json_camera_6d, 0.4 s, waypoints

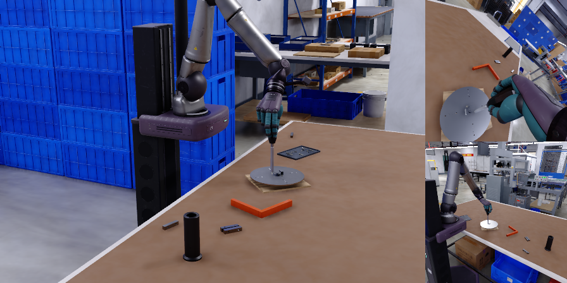R 203 -28 1872, 0 98 20, -37 19 -91, 19, tips 16 31 124, 24 63 124, 7 67 124, -10 43 56, -22 42 51. Base. Camera 682, -1 -96 -29
{"arm": {"position": [0.203, -0.028, 1.872], "rotation": [0.930, 0.075, -0.359, -0.367, 0.189, -0.911], "gripper": 0.019, "thumb": [0.016, 0.031, 0.124], "index": [0.024, 0.063, 0.124], "middle": [0.007, 0.067, 0.124], "ring": [-0.010, 0.043, 0.056], "little": [-0.022, 0.042, 0.051]}, "base": [0.000, 0.000, 0.000]}

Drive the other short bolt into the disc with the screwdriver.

{"arm": {"position": [0.203, -0.026, 1.872], "rotation": [0.930, 0.075, -0.360, -0.367, 0.188, -0.911], "gripper": 0.004, "thumb": [0.018, 0.059, 0.112], "index": [0.021, 0.051, 0.120], "middle": [0.006, 0.051, 0.118], "ring": [-0.010, 0.043, 0.056], "little": [-0.022, 0.042, 0.051]}, "base": [0.000, 0.000, 0.000]}
